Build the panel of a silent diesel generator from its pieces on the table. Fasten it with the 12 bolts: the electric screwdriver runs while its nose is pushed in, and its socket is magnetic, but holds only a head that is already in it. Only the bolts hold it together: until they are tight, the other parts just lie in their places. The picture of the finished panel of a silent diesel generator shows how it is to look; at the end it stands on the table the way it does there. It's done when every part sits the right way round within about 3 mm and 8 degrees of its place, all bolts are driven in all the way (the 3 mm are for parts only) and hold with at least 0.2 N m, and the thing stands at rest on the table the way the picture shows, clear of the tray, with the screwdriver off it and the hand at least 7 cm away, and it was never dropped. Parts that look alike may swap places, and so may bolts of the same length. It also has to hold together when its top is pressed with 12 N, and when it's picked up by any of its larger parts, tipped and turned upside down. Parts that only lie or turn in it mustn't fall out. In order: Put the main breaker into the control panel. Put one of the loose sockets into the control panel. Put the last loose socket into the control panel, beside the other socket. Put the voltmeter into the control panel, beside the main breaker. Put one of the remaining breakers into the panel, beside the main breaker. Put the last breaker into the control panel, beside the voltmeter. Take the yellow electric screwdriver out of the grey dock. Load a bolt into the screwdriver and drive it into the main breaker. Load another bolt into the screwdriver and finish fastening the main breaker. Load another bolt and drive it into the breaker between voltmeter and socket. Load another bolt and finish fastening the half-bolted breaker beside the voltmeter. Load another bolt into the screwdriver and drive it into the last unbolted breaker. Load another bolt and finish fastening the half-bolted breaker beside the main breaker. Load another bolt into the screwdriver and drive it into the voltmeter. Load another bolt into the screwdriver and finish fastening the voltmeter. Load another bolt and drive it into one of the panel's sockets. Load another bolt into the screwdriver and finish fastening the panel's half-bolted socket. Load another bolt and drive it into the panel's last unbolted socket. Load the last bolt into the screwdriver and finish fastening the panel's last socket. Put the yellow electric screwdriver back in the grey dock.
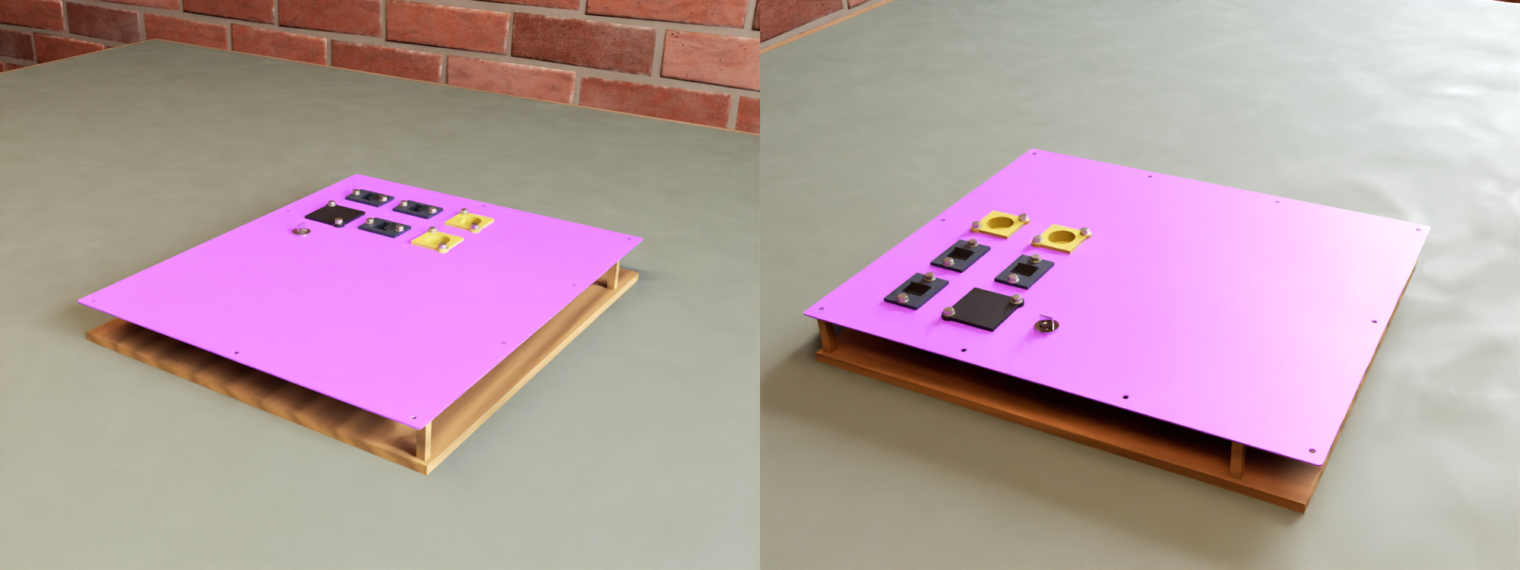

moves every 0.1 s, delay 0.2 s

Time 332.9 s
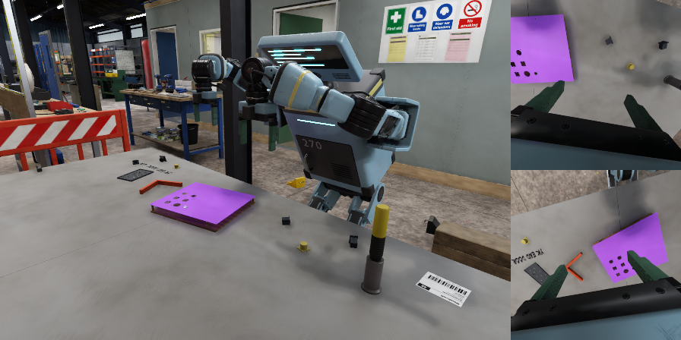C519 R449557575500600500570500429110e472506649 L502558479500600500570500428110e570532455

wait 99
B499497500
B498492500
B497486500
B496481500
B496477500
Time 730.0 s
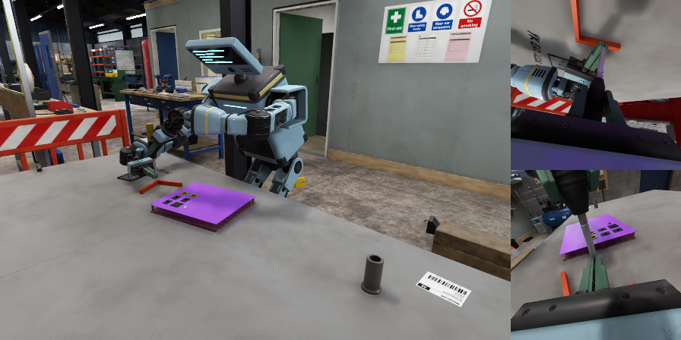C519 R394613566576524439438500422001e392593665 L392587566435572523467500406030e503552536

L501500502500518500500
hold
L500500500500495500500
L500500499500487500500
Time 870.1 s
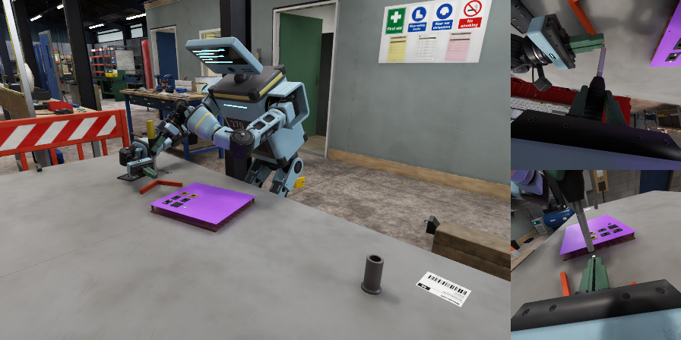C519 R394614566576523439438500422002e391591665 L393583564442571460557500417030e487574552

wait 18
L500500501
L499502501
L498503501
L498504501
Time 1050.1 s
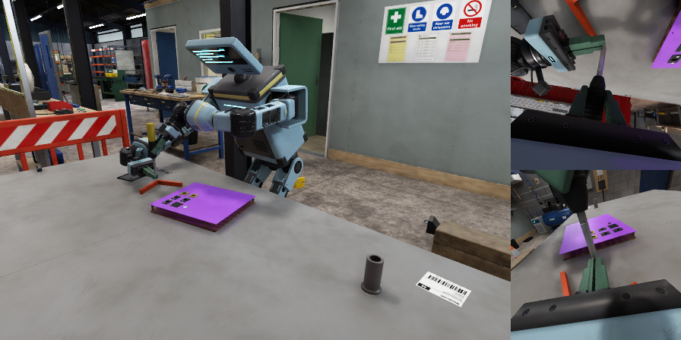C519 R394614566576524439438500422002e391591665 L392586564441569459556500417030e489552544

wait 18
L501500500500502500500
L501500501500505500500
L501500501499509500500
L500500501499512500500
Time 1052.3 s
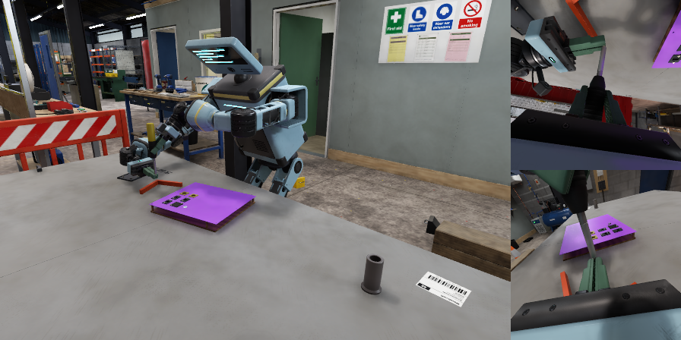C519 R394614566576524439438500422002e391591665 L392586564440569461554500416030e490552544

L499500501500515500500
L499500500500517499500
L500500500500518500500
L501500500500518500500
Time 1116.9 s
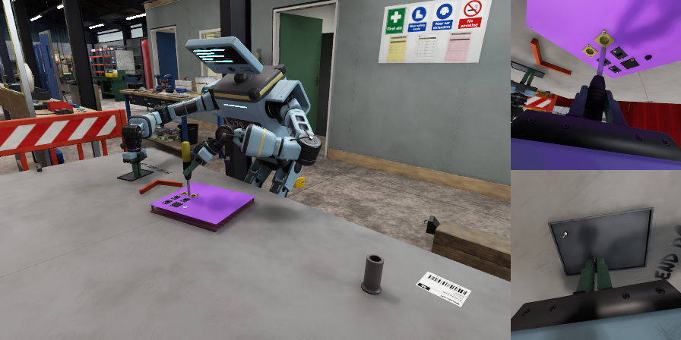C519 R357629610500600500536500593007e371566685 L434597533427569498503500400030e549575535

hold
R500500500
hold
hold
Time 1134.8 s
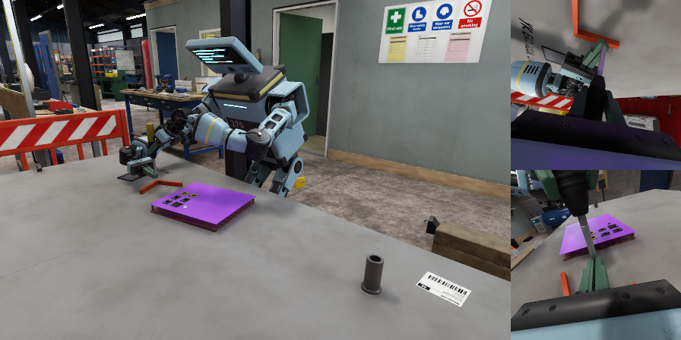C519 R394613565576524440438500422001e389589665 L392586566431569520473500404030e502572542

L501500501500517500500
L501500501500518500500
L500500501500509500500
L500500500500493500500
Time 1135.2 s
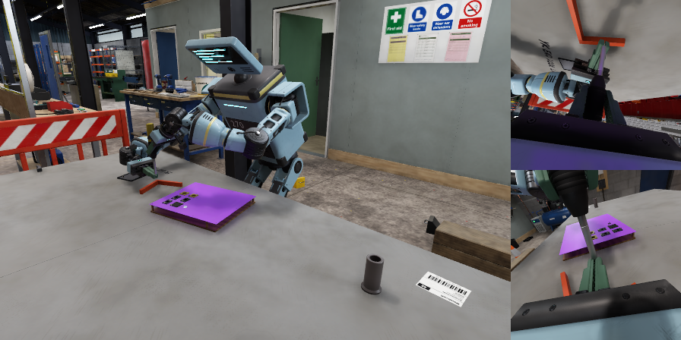C519 R394613565576524440438500422001e389589665 L392586566438569538448500415030e500571543

L500500499500486500500
L500500499500488500500
L500500499500493500500
hold
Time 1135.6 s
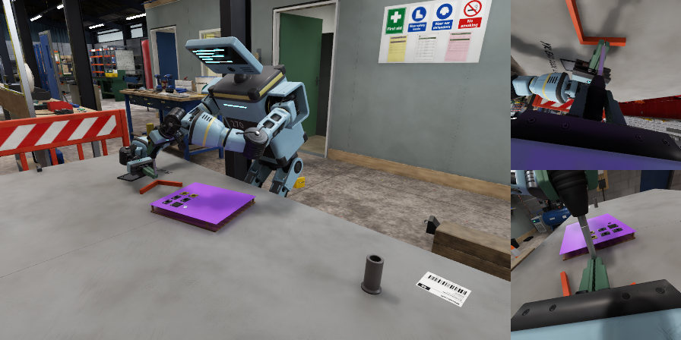C519 R394613566576525440438500422002e389589665 L392586566438569536450500414030e500571543

hold
hold
Le487534523
hold
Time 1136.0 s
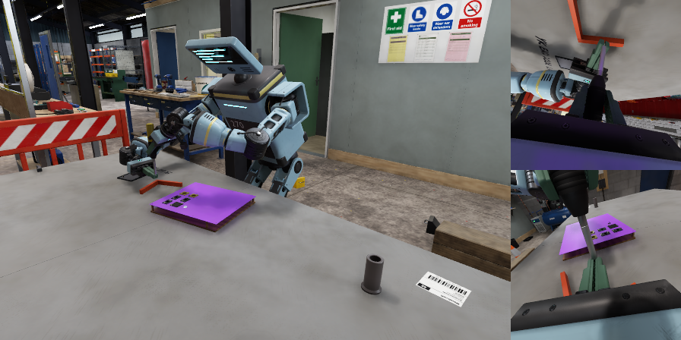C519 R394613565576525440438500422002e389589665 L392586566435569533455500411030e501571542

hold
hold
hold
hold
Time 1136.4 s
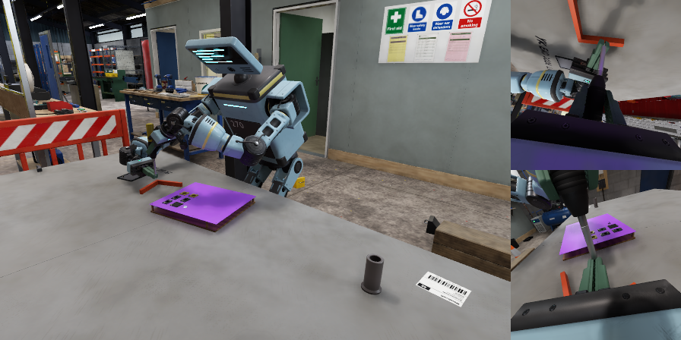C519 R394613565576525440438500422002e389589665 L392586566435569533455500411030e498580548

hold
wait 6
R500500500500500500514
R500500500500500500508
hold
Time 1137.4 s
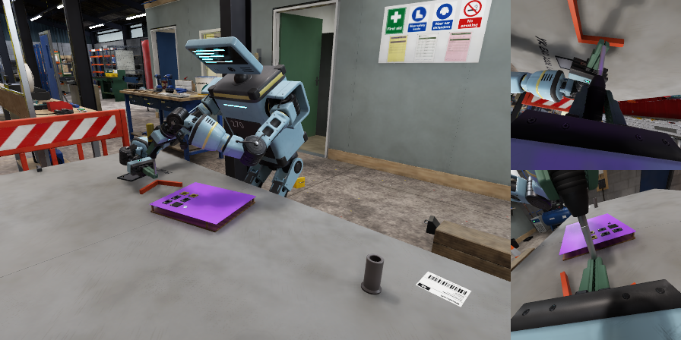C519 R394613565576525440438500422002e389589665 L392586566435569533455500411030e498580548

hold
hold
hold
hold
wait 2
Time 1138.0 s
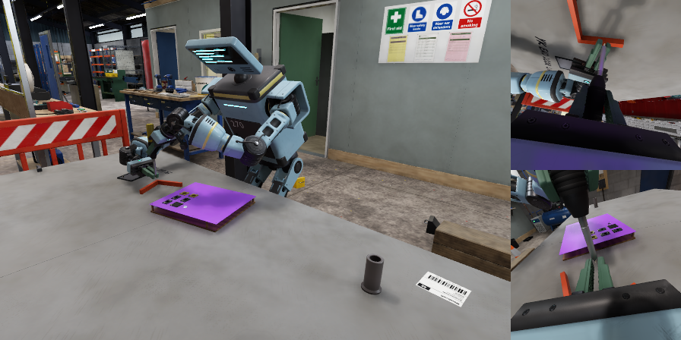C519 R394613565576525440438500422009e389589665 L392586566436569533455500411030e498580548

hold
hold
hold
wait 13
R499499502
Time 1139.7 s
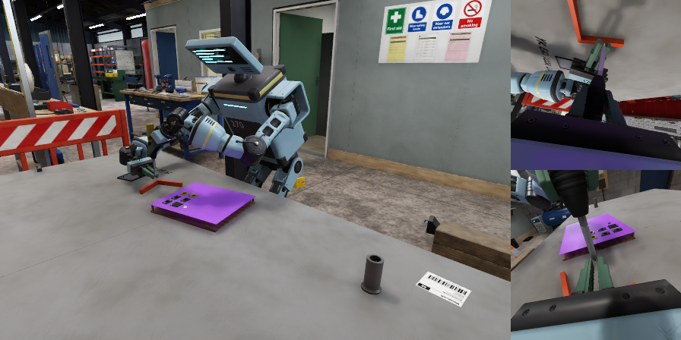C519 R394613565576525440438500422009e389589665 L392586566436569533455500411030e498580548

R496499504 L500497500
R492498507 L503495499500499500500
R486496511 L508495496500497500500
R482496515500498503500 L516497491500494500500
R478497519501496507500 L524500485500491500500
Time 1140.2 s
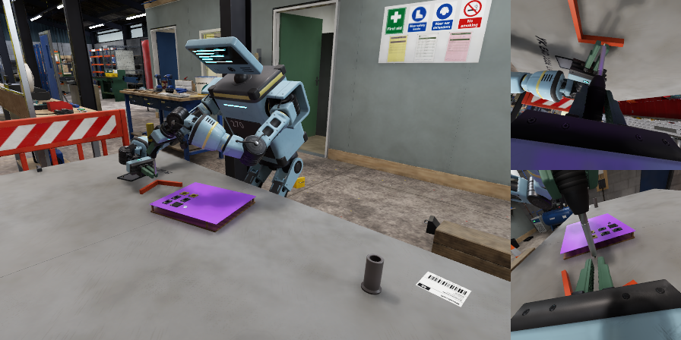C519 R393613567576525440438500422009e389589667 L392585566435569533455500411030e498580548

R473499522503493512500 L532503479500489500500
R471502523504489518500 L539505476501487500500
R468505524505486523506 L543506473500485500500
R467507525506484527500 L544507472500484500500
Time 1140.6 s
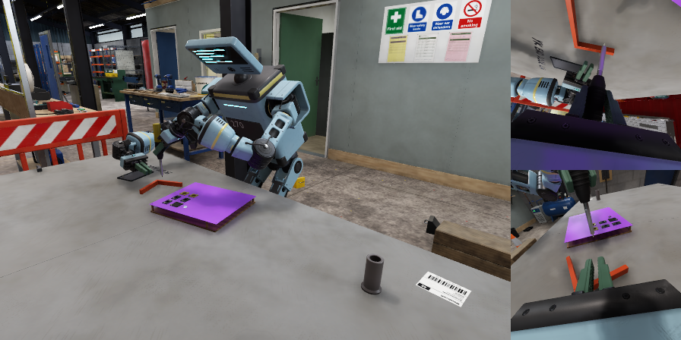C519 R382612575576533445443495418009e384583668 L402585560432569523467500405030e508583544

R466506525506483529500 L541508474500485500500
R465506526506483529500 L536509477500487500500
R464505527507483529500 L529509481500490500500
R464504526507483529500 L520508486500493500500
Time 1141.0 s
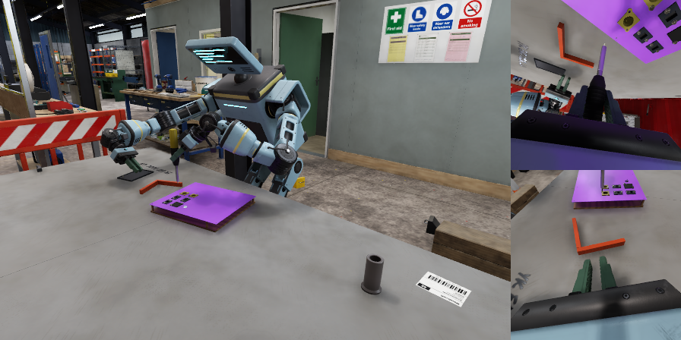C519 R367614586567566465467484407015e380570664 L421589548428569507491500400030e529587540

R463502525506482529500 L512507492500496500500
R463503525506483528500 L505504497
R465505522506485526500 L501502499
R469507519505487523500
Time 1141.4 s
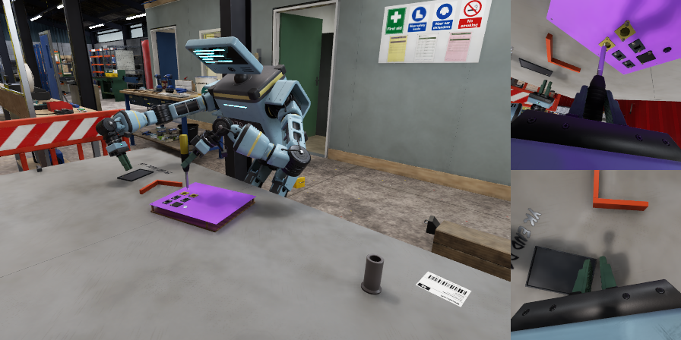C519 R351616597538592487500486401015e377562666 L431593541428569499502500400030e540588541

R476510514503489518500
R485511509502493512500
R492511505502496507500
R497509502
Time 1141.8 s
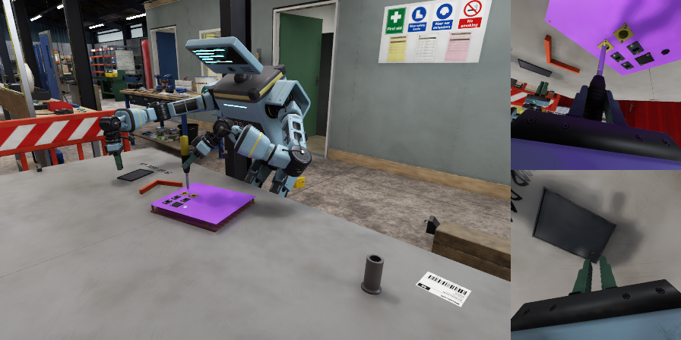C519 R338619606506600499523497403015e373560673 L431593541428569499502500400030e541588541

R500507500
hold
hold
hold
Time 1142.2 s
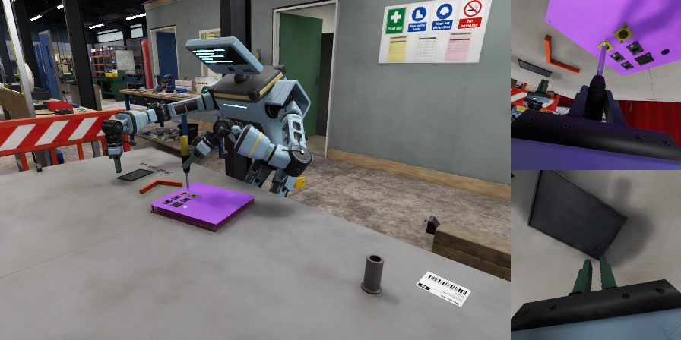C519 R336623607500600501527501404015e373562674 L431593541428569498502500400030e541588541

hold
hold
hold
hold
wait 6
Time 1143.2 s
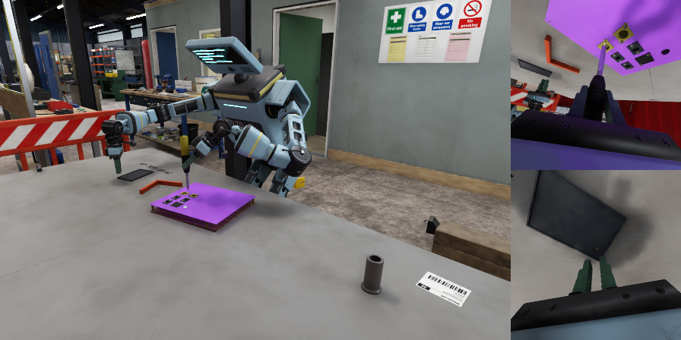C519 R336623607500600500527501404015e373562674 L431593541428569499502500400030e541588541

hold
hold
hold
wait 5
R502501501
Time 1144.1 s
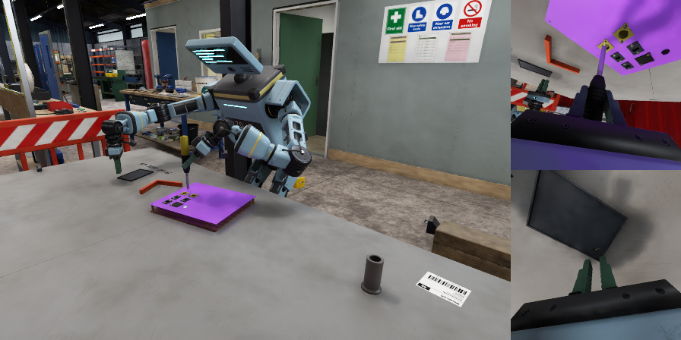C519 R336623607500600500527501404015e373562674 L431593541428569499502500400030e541588541

R503502501
R505504501
R508506501
R510508501
R510508501500501500500
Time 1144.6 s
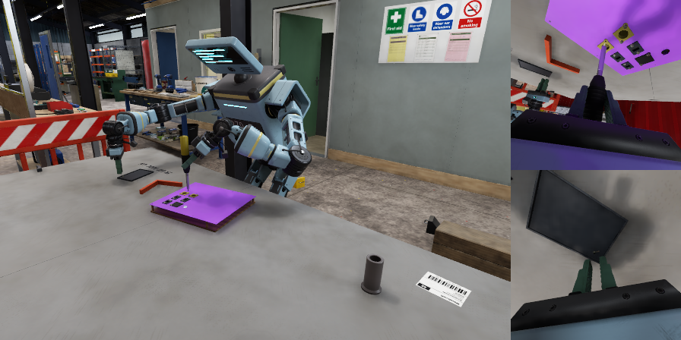C519 R337624607500600500527501404015e373562675 L431593541428569499502500400030e541588541

R508507501
R505506500
R502505499
R501504499
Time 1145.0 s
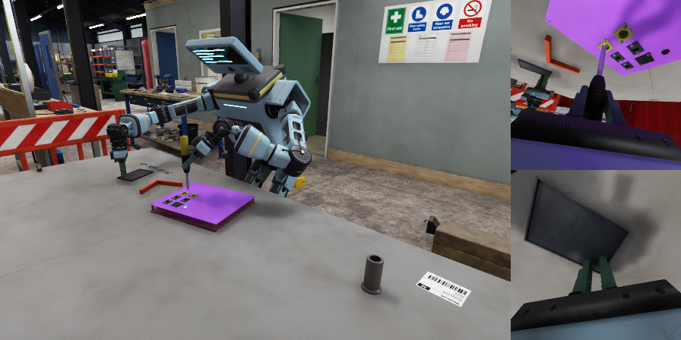C519 R341627608500600501526501403015e373564678 L431593541428569499502500400030e541588541

R500503500
R500502501
hold
R500500500499500500496
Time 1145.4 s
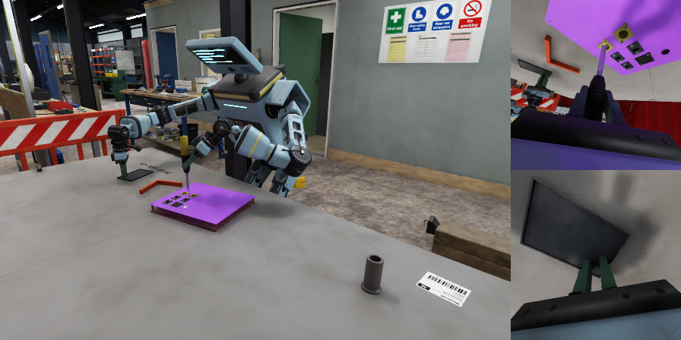C519 R342629607500600501526501403015e373565677 L431593541428569499502500400030e541588541

hold
R500500500500500500497
hold
hold
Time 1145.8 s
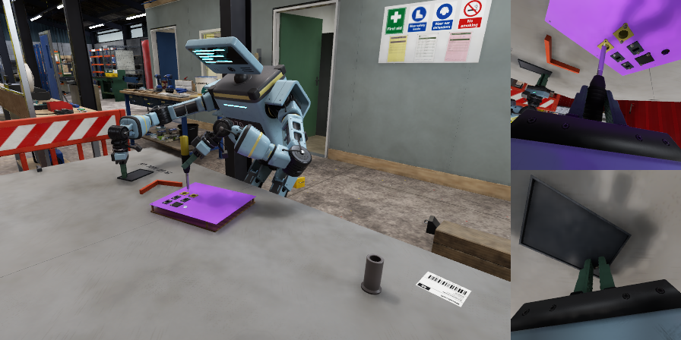C519 R342629607500600500526500403012e373566678 L431593541428569499502500400030e541588541

hold
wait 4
R501499501500500500494
R501497501500500500494
R501494502500500500494
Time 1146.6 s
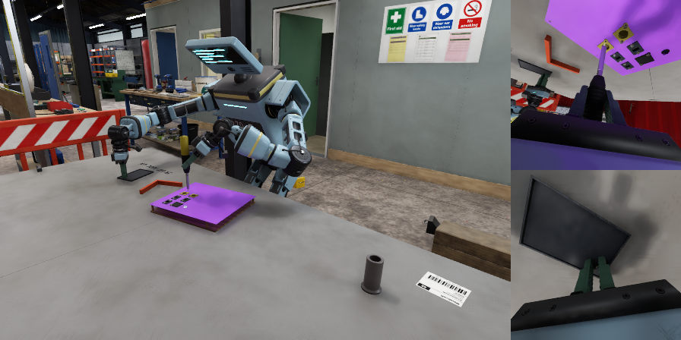C519 R342629607500600500526500403012e373565678 L431593541428569499502500400030e541588541

R503493505
R504496508
R504502507
R503505505500500499500
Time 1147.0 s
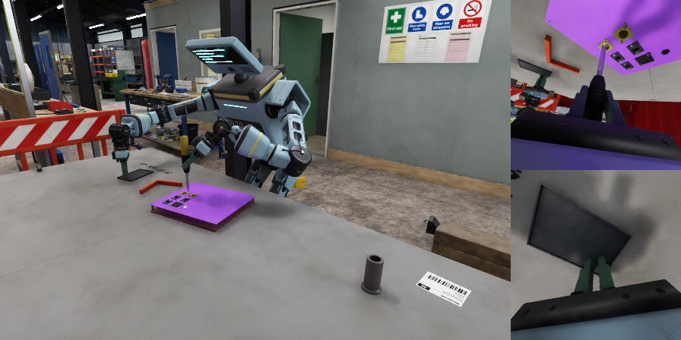C519 R342627609499600500526500403011e372565680 L431593541428569499502500400030e541588541

R502505502
R501504500
hold
R500501500500500500515
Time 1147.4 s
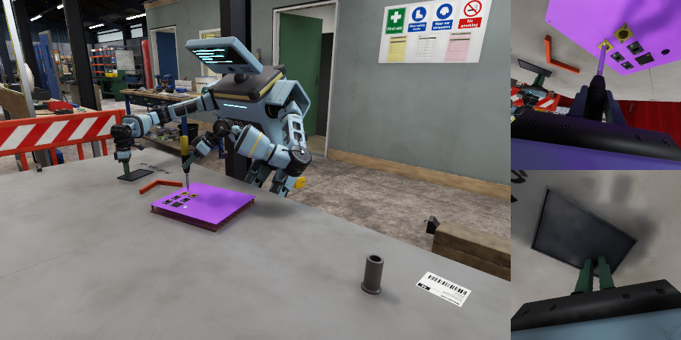C519 R344628611500600500526500403011e372566683 L431593541428569499502500400030e541588541

R500500500500500500504
hold
R500500500
hold
